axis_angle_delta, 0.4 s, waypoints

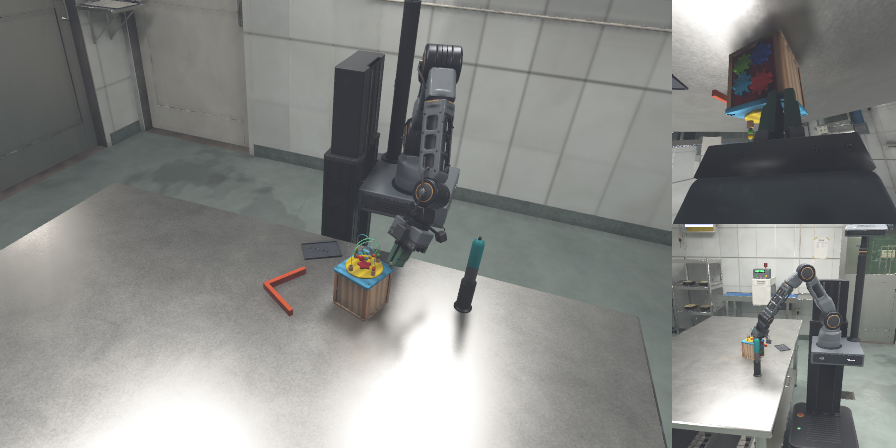R 106 -446 131, -26 -38 -89, 81 -58 1, 6. Base. Camera 270 -1441 872, -27 80 -54, 94 35 5

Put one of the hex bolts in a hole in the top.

position: 0.0 0.0 -0.5; rotation: -0.95 0.26 -0.15 0.1; gripper: 0.0
